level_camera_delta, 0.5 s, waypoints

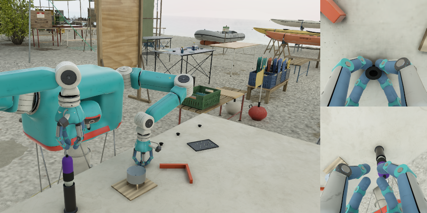R -251 385 756, 0 100 0, -79 -1 61, 19, tips 0 -16 123, 16 0 123, 0 16 123, -16 0 123. L -52 664 1131, -1 100 0, 13 0 -99, 12, tips 0 13 121, 12 0 121, 0 -13 121, -13 0 121. Base. Camera 675, 1 32 95, 100 -5 0

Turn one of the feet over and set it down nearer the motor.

R500500500t500501500i500500500m500499500r500500500 L500500500500500500508t500505500i505500500m500495500r495500500 B500500500
